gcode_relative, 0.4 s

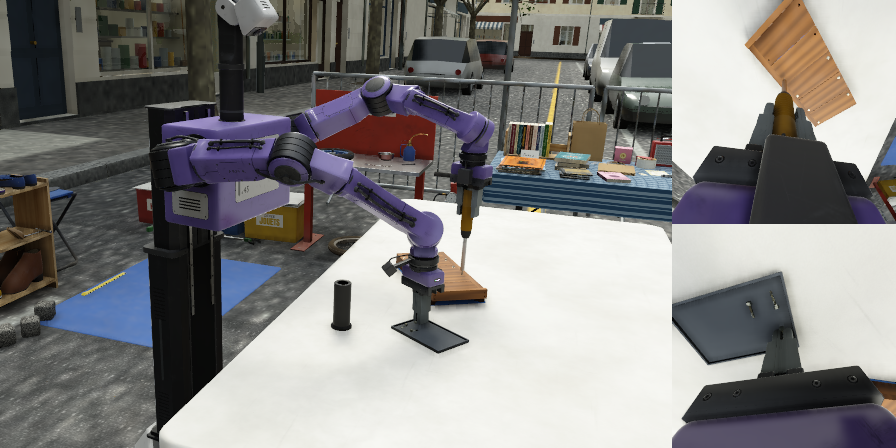R 599 -34 775, 2 2 -100, -87 50 -1, 2. L 615 240 971, 0 0 -100, -98 19 0, 29. Base. Camera 1028 -1365 1392, -42 86 -28, 89 45 3

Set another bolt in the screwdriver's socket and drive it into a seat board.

T1 G91 G1 X0.3 Y-0.5 Z10.9 A0.0 B0.0 C0.0 S0.0
T2 G91 G1 X0.2 Y0.5 Z-1.9 A0.0 B0.0 C0.0 S0.0
